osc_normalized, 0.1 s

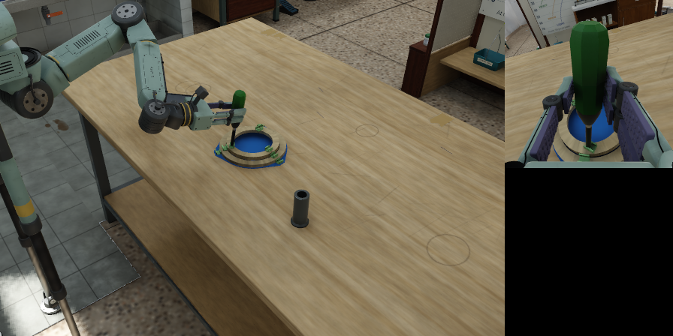R 684 -334 169, 96 -13 -24, -18 -96 -21, 33. Base. Camera -43 -1311 927, 49 61 -62, 78 -63 0

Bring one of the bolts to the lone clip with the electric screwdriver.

[0.000, 0.000, 0.000, 0.000, 0.000, 0.000, 0.67, 0.000, 0.000, 0.000]
